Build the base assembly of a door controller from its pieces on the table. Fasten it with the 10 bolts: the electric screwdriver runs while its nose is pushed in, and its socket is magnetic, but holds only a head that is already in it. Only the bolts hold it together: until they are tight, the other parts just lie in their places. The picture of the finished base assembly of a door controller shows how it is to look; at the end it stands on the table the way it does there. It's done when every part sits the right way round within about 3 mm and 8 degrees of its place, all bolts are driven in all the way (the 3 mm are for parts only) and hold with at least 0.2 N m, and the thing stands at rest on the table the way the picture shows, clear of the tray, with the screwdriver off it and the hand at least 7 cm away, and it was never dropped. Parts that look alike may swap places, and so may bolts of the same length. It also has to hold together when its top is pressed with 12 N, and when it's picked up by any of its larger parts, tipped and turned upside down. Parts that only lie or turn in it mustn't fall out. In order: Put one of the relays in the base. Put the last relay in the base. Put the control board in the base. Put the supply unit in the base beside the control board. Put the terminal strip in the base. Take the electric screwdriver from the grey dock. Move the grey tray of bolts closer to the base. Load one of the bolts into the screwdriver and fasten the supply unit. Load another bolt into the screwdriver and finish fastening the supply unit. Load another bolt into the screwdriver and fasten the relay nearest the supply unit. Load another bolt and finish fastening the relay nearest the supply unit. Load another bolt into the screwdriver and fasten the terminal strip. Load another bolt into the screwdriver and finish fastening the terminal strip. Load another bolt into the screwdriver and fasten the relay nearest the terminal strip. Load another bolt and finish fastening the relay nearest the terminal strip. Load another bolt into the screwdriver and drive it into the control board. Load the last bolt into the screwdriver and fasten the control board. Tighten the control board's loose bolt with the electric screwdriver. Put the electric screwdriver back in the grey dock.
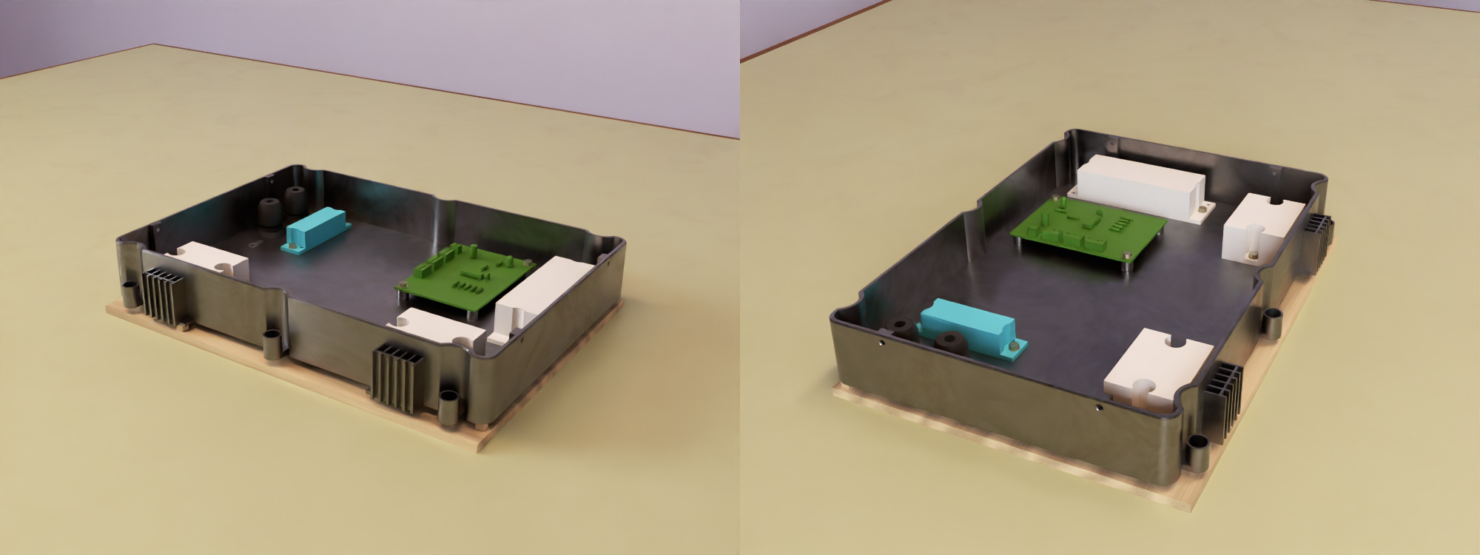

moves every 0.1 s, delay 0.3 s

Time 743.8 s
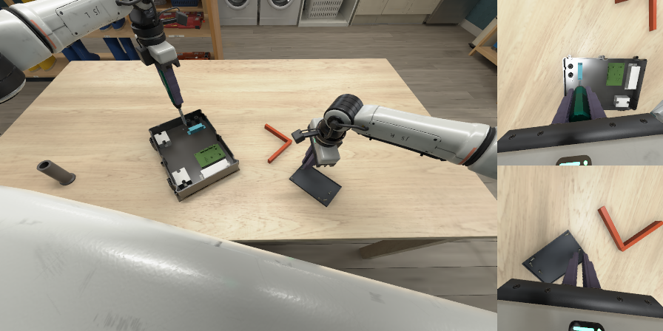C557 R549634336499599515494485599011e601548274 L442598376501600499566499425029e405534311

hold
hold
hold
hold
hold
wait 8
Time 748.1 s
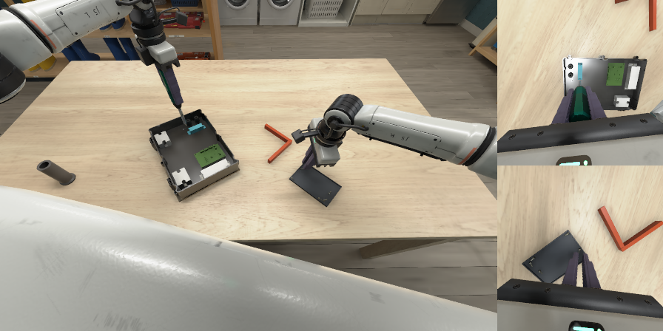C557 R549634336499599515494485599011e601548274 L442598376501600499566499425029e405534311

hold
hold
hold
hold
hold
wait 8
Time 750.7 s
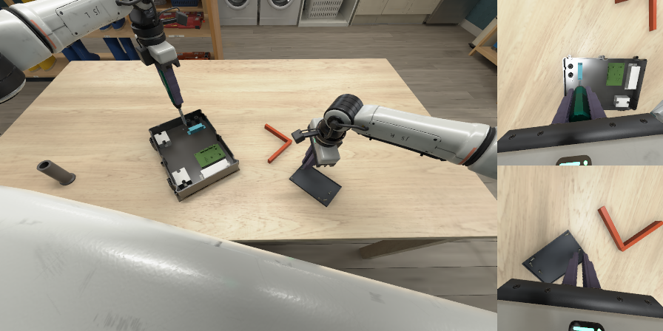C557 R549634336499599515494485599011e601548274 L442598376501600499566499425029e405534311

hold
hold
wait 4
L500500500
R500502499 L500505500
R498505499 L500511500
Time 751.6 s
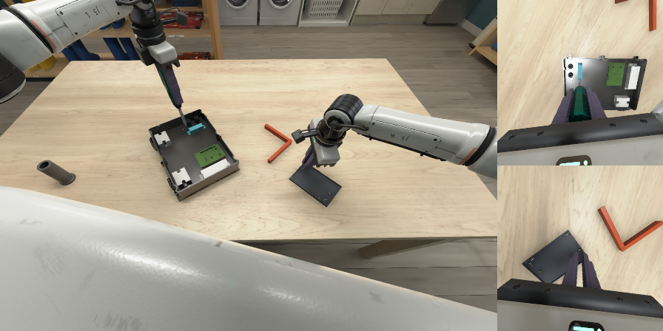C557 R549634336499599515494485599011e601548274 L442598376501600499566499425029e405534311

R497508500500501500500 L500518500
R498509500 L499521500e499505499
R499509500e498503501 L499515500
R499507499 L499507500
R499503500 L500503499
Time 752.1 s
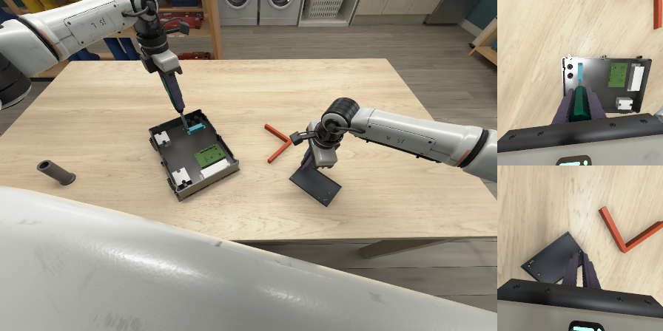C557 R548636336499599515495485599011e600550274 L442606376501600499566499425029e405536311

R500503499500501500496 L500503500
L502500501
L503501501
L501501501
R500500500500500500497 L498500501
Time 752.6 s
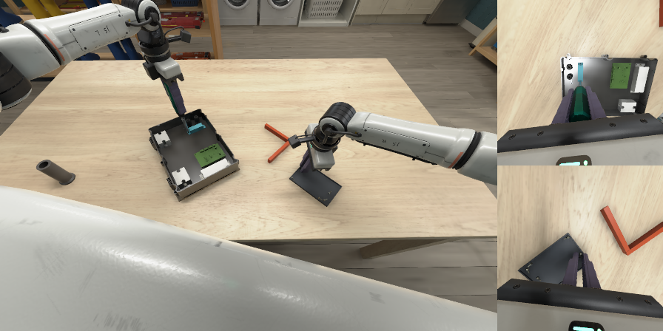C557 R548639336499599515495485599011e599550274 L442608376501600499566499425029e406536311

L498498500
L500499498
L501499499
L501499501
L500499501
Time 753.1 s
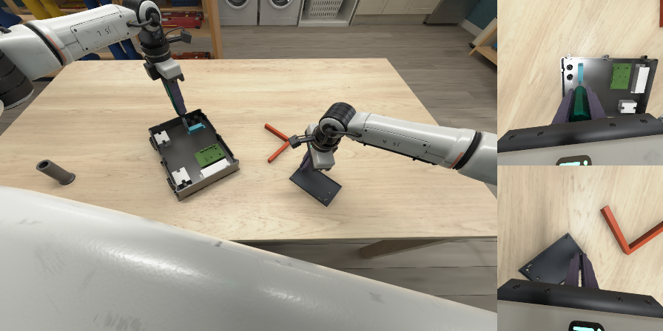C557 R548639336499599515495485599006e599550274 L442609376501600499566499425029e405536311

L499499500
L499500500
L500501500
hold
hold
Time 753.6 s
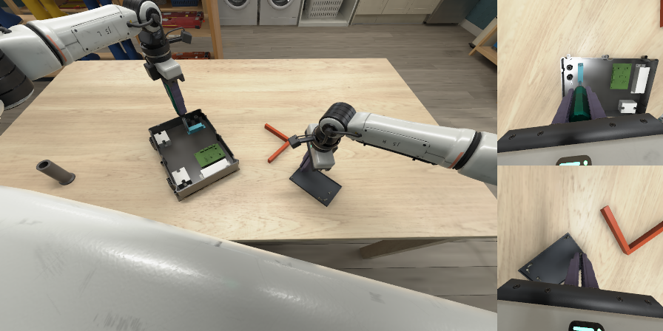C557 R548639336499599515495485599006e599550274 L442609376501600499566499425029e406537311

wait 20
L501500499
L501502499
R501499499 L500503500
R501498497 L500504500
R502499497 L500506500
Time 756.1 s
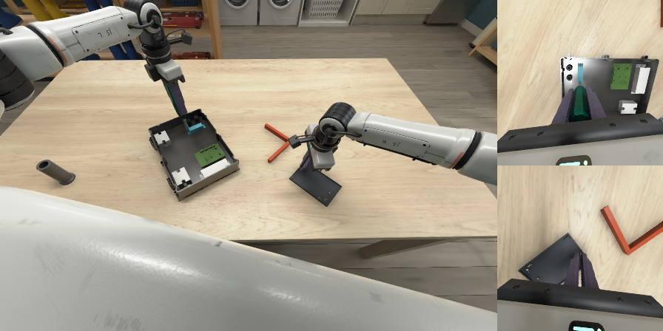C557 R548639336499599515495485599006e599550274 L443610376501600499566499425029e406537311

R502500497 L500506500
R501501497
R501501498500500500505 L500505499
hold
L500505500
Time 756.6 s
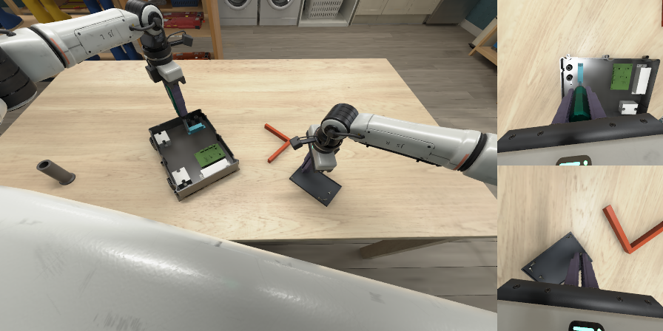C557 R549639334499599515495485599006e601550274 L442610376501600499566499425029e406537311

hold
hold
hold
R500500501499500500500
R501501501496500500500
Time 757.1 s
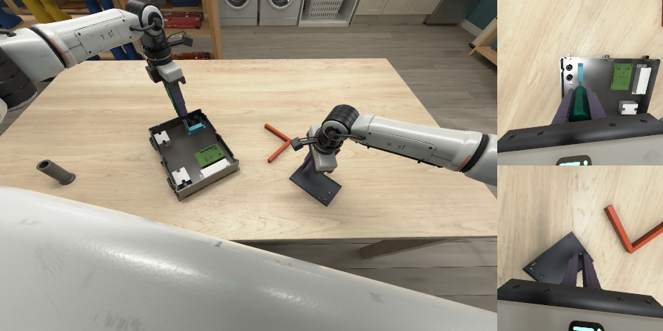C557 R549639334499599515495485599011e601550273 L442611376501600499566499425029e406537311

R502501501494500500500
R502501501492500499500
R502501500491499499500 L499505500
R502501500493499500500
R501502500496500500500 L500505500
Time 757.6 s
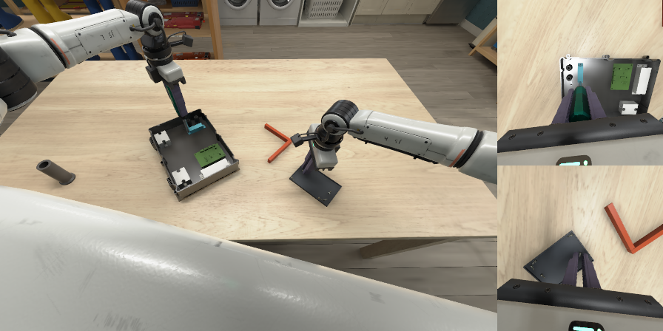C557 R550639334499600507495493600011e598550276 L442611376501600499566499425029e406537311

R500502500
hold
R501501500
R501501500500500500496
R500501500 L500505500
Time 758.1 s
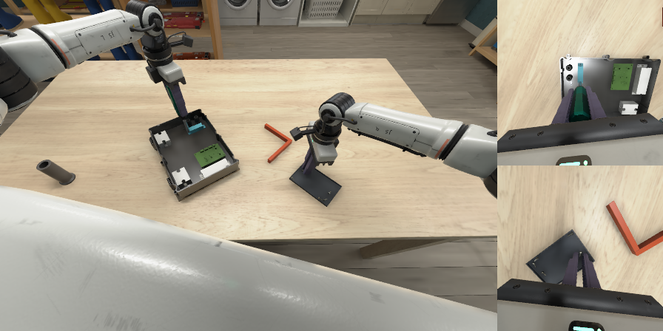C557 R550640334499600500495500600011e595551277 L442611376501600499566499425029e406537311

hold
hold
R500500500500500500497
hold
hold
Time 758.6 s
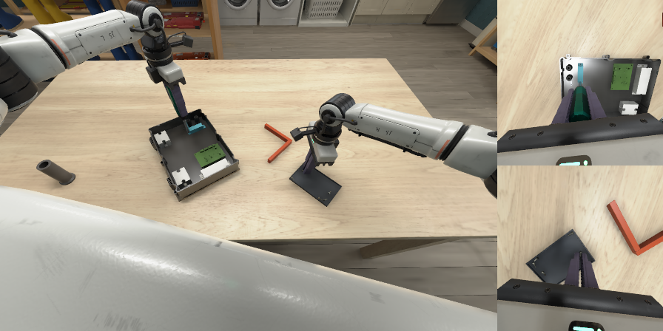C557 R550640334499600500495500600004e595551277 L442611376501600499566499425029e406538311

hold
hold
hold
hold
hold
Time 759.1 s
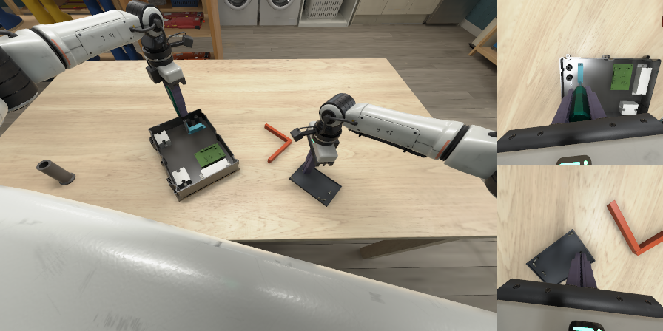C557 R550640334499600500495500600002e595551277 L442611376501600499566499425029e406538311

L500505500
hold
hold
hold
hold
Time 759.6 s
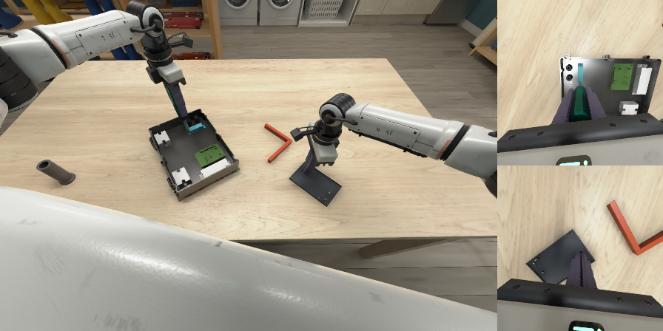C557 R550640334499600500495500600002e595551277 L442611376501600499566499425029e406538311

hold
hold
hold
hold
hold
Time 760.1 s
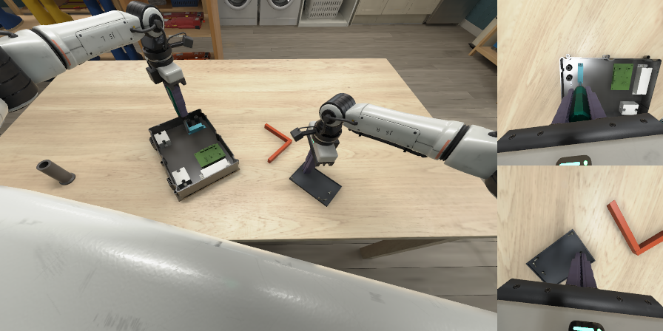C557 R550640334499600500495500600002e595551277 L442611376501600499566499425029e406538311

hold
L500505500
hold
hold
hold
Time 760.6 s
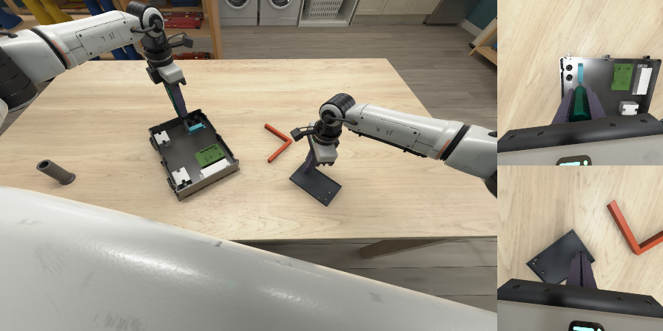C557 R550640334499600500495500600002e595551277 L442612376501600499566499425029e406538311

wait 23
R500500501 L500504500
R500496501 L500502500
R499492501 L500499500
R497489502500501502500 L500493500
R494487504502502505500 L499486500
R490486507504504508500 L499472499
R485488508505505511500 L499467498
R481493510505505514500 L498473498
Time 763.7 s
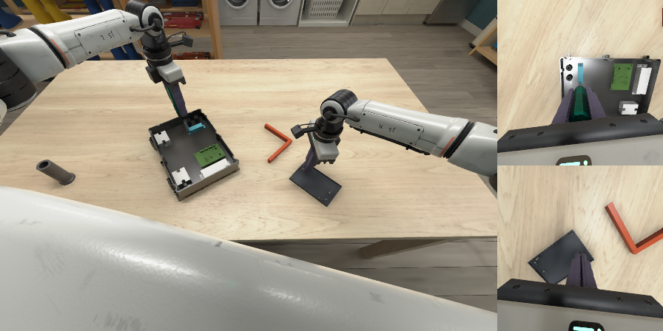C557 R550636335497600500496500600002e597549276 L443610376501600499566499425029e405536310

R479495512506506515500 L497482498500500500500
R480494512507507515500 L498491499
R480493512507507515500
R481493513506506515500
R481493512506505515500
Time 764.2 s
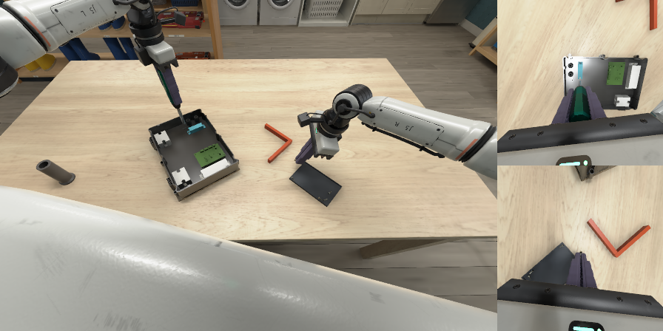C557 R540631340475596512507490599002e602552272 L441597375501600500566499425029e404532310

R481493512505505516500
R481492512505506517500
R481492511505506517500
R481492511505505516500
R482492511504505516500
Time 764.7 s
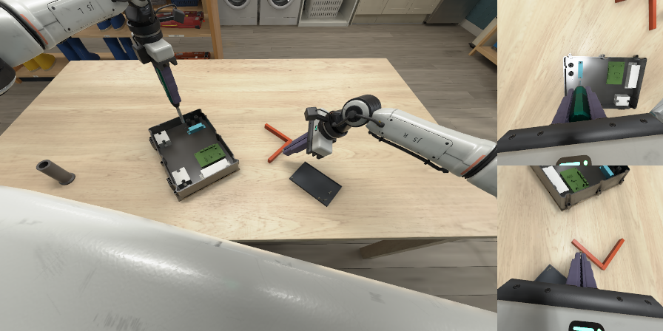C557 R530626347450583525522484596002e604559267 L441597375501600500566499425029e404532310

R481491511504505516500
R481491511504504517500
R482491510504504517500
R482491510503503517500
R482490511503503517500
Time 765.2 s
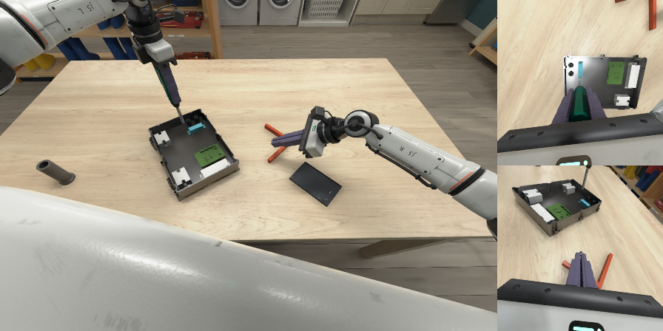C557 R519622353431562537537486592002e602569263 L441597375501600500566499425029e404532310

R482491511503503517500
R483491511503503516500
R485492510503503515500
R488494508502503513500
R491496505501502509500
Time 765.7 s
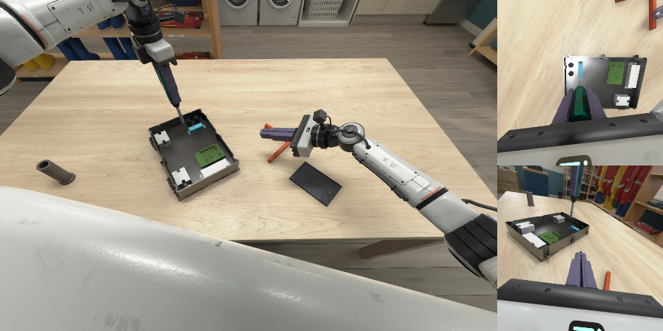C557 R510617359417535544545494589002e592582260 L441597375501600500566499425029e404532310

R494498503501501505500
R497499501
hold
hold
hold
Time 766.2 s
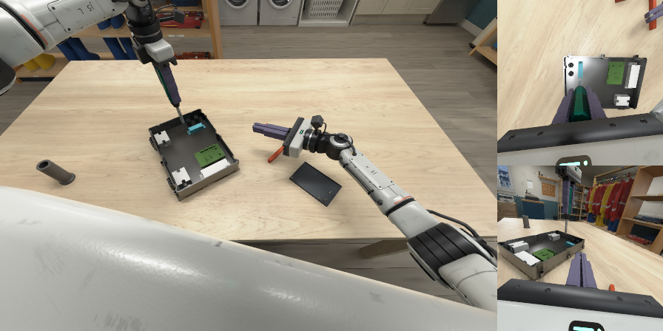C557 R505614363414518548549500587002e584587260 L441597375501600500566499425029e404532310

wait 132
L504497499
L510495497
L520492496
L529490495
L537488493
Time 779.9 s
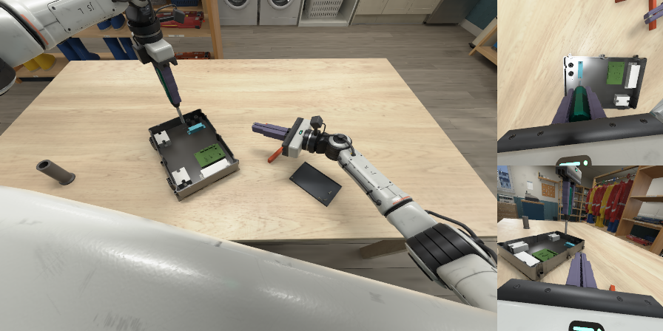C557 R505614363414518548549500587002e584587260 L442597375501600500566499425029e404532310

L542487491
L544486490
L545485489
L545486489
L545486489
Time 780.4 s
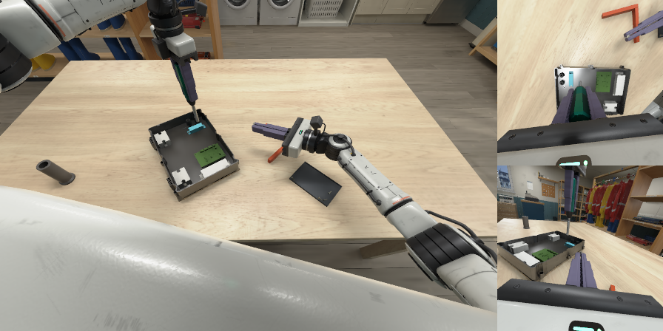C557 R505614363414518548549500587002e584587260 L461591371501600500566499425029e414529314

L545485490
L543484490
L542486491
L541487492
L534491493
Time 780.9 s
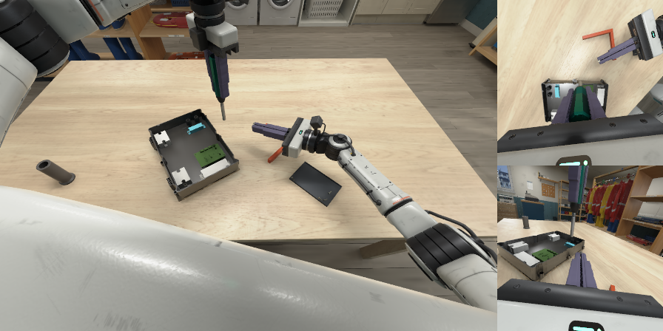C557 R505614363414518548549500587002e584587260 L486583365501600499566499425029e430526318

L525496495
L515500497
L507501499
L502501500
L500500500
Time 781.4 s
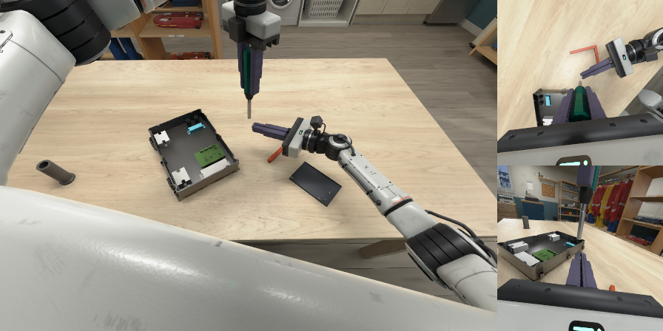C557 R505614363414518548549500587002e584587260 L504579361501600499566499425029e443523319

hold
hold
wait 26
L500500500500499500500
L501502500500496500500
L501504500500491500500
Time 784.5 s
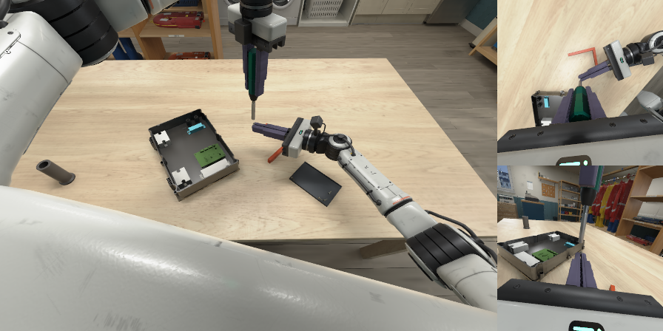C557 R505614363414518548549500587002e584587260 L505580361501600500566499425029e443524319

L501506501500487500500
L501508501500485500500
L501509501501485500500
R500499500 L500507501501488500500
L499504501500493500500
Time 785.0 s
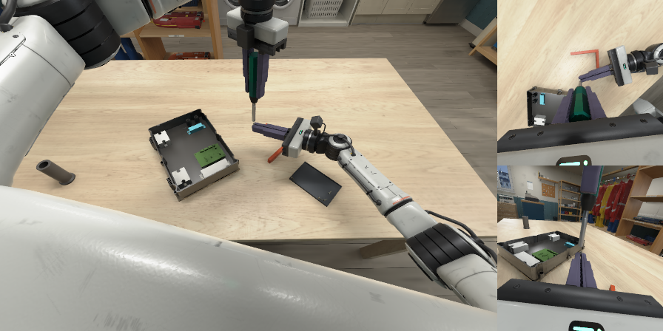C557 R505614363414518548549500587002e584587260 L505583362501600499579499439029e444525319

L500502501500496499500
L501502500500495499500
L500501500500494500500
L500501500500494500500
L500500499500494500500
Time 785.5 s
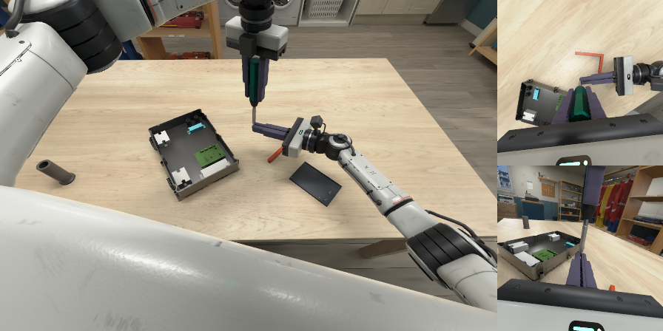C557 R505614363414519548549500587002e584587260 L505586362502600500587499452029e443527319

R500498500 L500500500500494500500
L500500500500494500500
R500500500500500501500 L500500500500493500500
L500500500500493500500
L500500500500494500500
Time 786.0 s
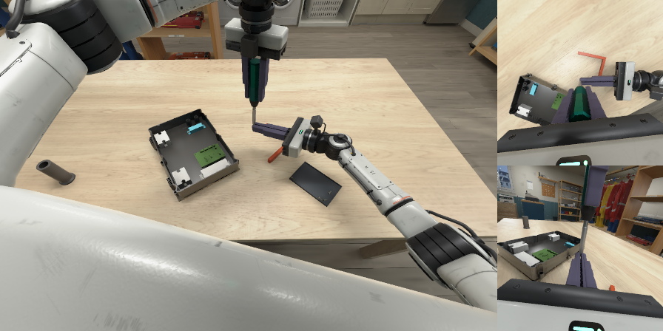C557 R505614363414519548549500587002e584587260 L506586363502600501593499462029e443527319

L500500499500494500500
R500499499500500500497 L500500499500494500500
L500499500500495500500
L500500500500500500500
L500500500500503500500
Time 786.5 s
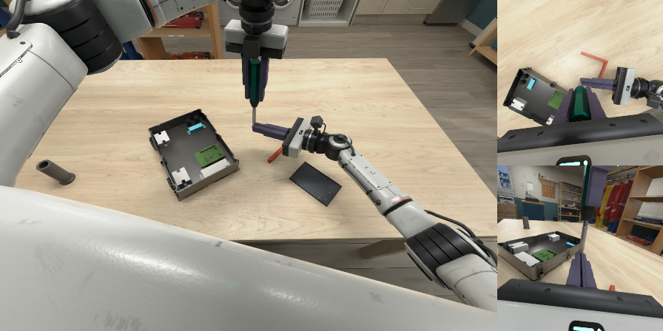C557 R505614363414518548549500587002e584587260 L506586363502600501597499474029e443527319

hold
L500500500500501500500
hold
hold
hold
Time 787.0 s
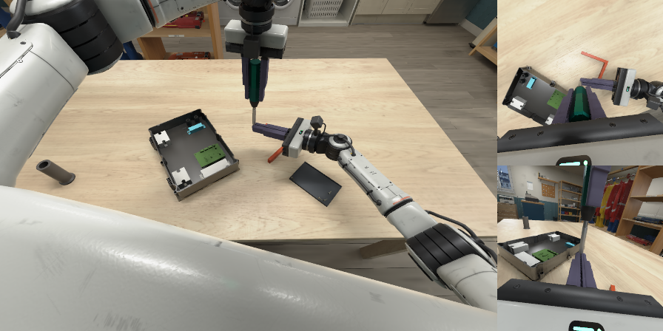C557 R505614363414518548549500587001e584587260 L506586363502600501596499473029e443527319

hold
hold
hold
L500499500
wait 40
R500500500500500500514
R500500500500500500510
hold
hold
hold
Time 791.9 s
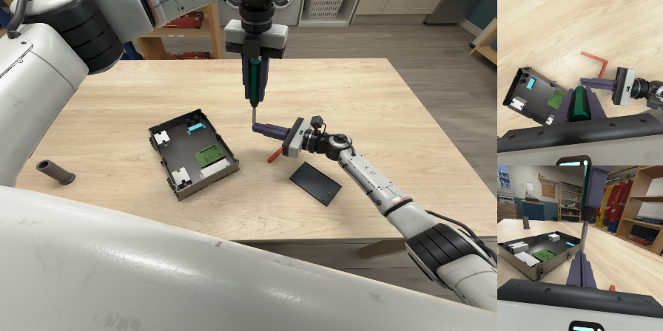C557 R505614363414518548549500587001e584587260 L506586363501600501596499473029e444527319

hold
hold
R502500499
R505499497500500499500 L499497501
R508499494 L498494501
R512499491500499496500 L493493502
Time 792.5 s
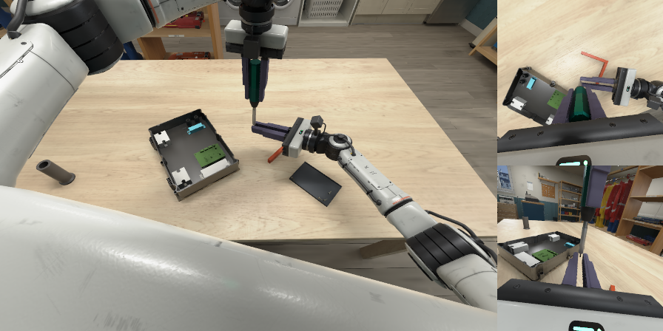C557 R505614362414518548549500587011e584587260 L506586363501600501596499473029e444527319

R516502487500498493500 L484495505
R517504485500498489500 L474499510
R517507484500497486500 L465504515
R518507484500496484500 L460508518
R518508482499496482500 L457510520
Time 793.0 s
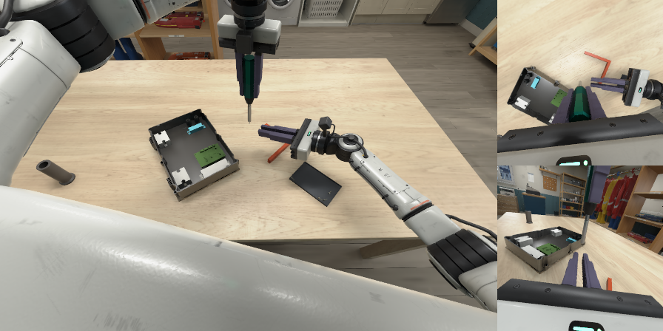C557 R512615357416528546547495588011e594584256 L499584365502600501596499473029e439526319

R518508482499496482500 L456510520
R518509481499495483500 L455510519
R519509480499494483500 L456511518
R519508481498494483500 L459512517
R518507481498494484500e511477503 L464511516
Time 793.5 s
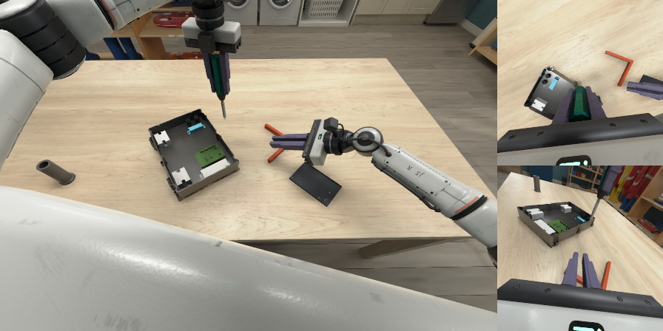C557 R522619347426554540536482591011e608571255 L475590376502600500596498472029e426529318

R518508481498493484500 L470511513
R519508481497493483500 L479510509
R519508481497493483500 L489507505
R520507481497493484500 L496503502
R521507481496492485500
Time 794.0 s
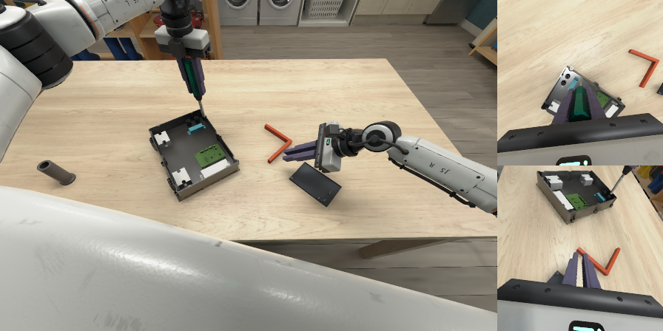C557 R532624337443576530519476595011e614561256 L457598384502600500596498473029e421532317

R520507481496492484500
R519508482496492484500 L500499500
R520508482495492485500
R520507481494491485500
R520506480494491485500
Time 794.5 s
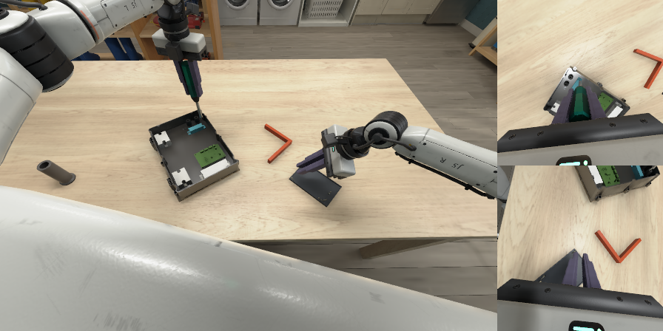C557 R543629326465592518498480598011e616554258 L456599384501600501596499473029e421533317

R520504480494491485500
R520504481493491486500
R520504481493491486500
R519504481493492487500
R516503483494493488500
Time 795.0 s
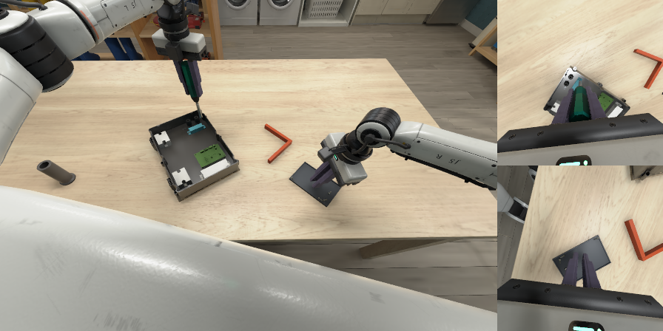C557 R554632316490599504477494597011e614550262 L456599384501600501596499473029e421533317

R513503487495494490500
R509502492496496494500
R505501495498498497500
hold
hold
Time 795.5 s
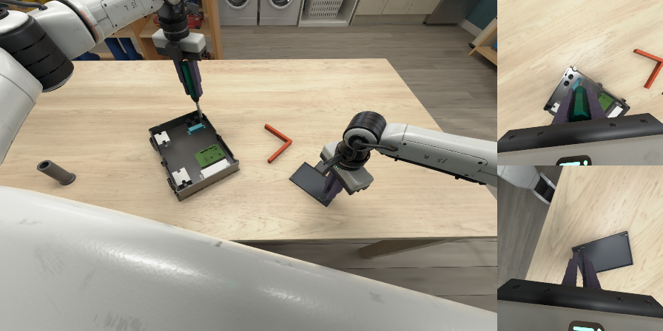C557 R562634308510599493466510593011e612548265 L456599384501600501596499473029e421533317

hold
hold
R500500500
hold
hold
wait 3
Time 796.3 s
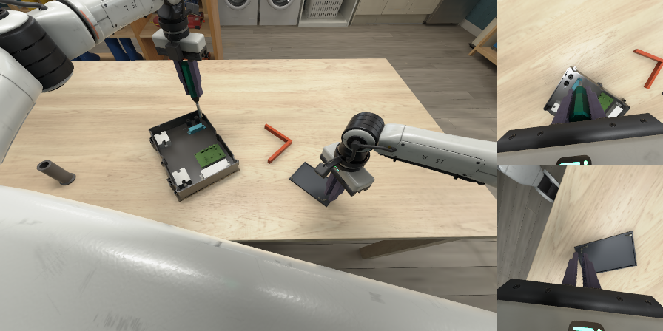C557 R563634307511599493465510593011e611548265 L456599384501600501596499473029e421533317

hold
hold
hold
hold
hold
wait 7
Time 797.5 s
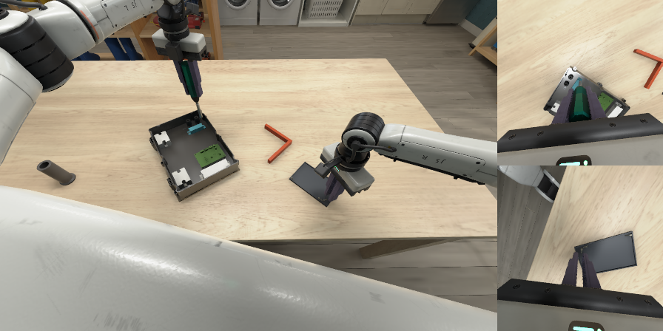C557 R563634307511599493465510593011e611548265 L456599384501600501596499473029e421533317

hold
hold
hold
hold
hold
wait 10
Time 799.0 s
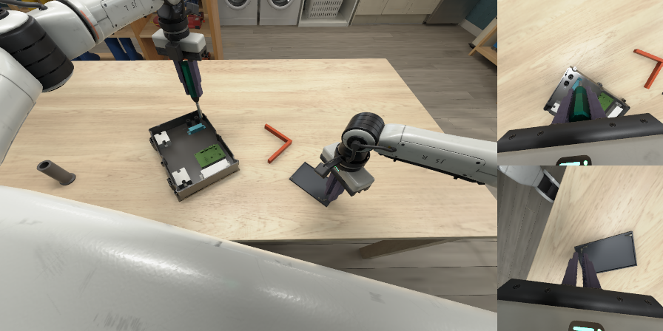C557 R563634307511599493465510593011e611548265 L456599384501600501596499473029e421533317

hold
hold
hold
hold
hold
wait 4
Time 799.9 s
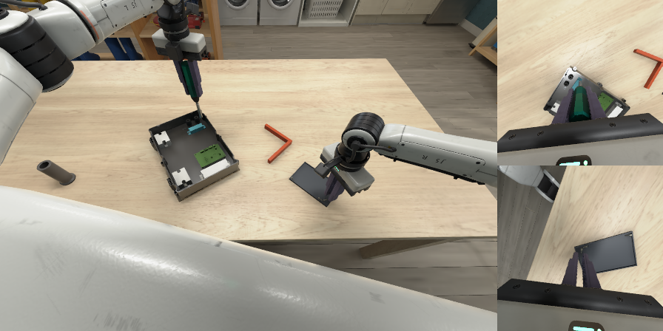C557 R563634307511599493465510593011e611548265 L456599384501600501596499473029e421533317

hold
hold
hold
hold
hold
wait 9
